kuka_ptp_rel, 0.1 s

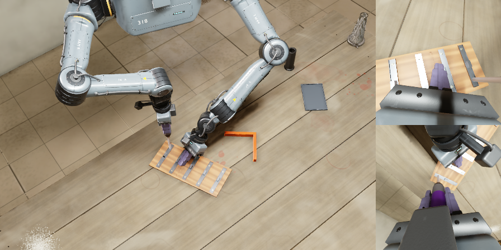R joints 87 22 -115 120 -67 -15 106, 319 -83 169, 0 1 -100, 99 -17 0, 34. L joints 47 25 -97 87 -18 -18 -126, 411 -56 26, 22 -60 -77, -94 -34 0, 0. Torso joints 671. Base. Camera 1318 -188 1563, -57 11 -81, 28 96 -7

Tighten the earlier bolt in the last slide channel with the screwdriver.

R: PTP_REL {A1 0.11, A2 0.00, A3 -0.02, A4 0.10, A5 0.00, A6 0.08, A7 0.08}
R: GRIP(0.0)
L: PTP_REL {A1 0.03, A2 0.04, A3 0.02, A4 0.12, A5 -0.05, A6 -0.06, A7 0.05}
